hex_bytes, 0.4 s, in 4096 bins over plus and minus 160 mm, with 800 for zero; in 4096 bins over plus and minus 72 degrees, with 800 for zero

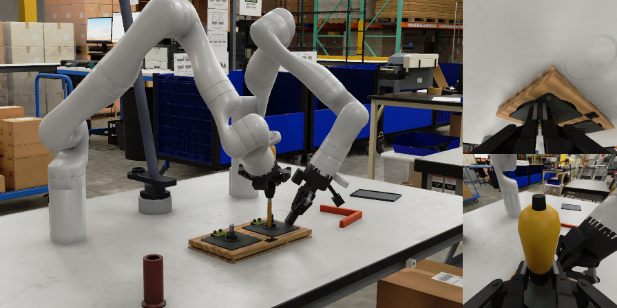R 99 354 1583, 23 49 84, 97 0 -26, 30. L 165 463 1622, -50 87 -1, 0 -1 -100, 4. Camera 1275, 0 18 98, 100 -1 0

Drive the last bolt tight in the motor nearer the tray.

800800800800800800FFC800800800800800800EF5
